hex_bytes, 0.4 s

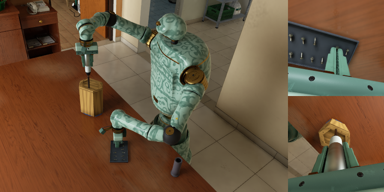R -239 764 1210, 0 100 0, -97 0 -26, 31. L -48 1118 959, 0 100 0, -12 0 99, 2. Base. Camera 1133, 6 62 78, 100 -9 0

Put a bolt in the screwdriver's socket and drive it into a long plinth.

7FC7FE857800800800FFF80C8067067D87F581EF38800800800
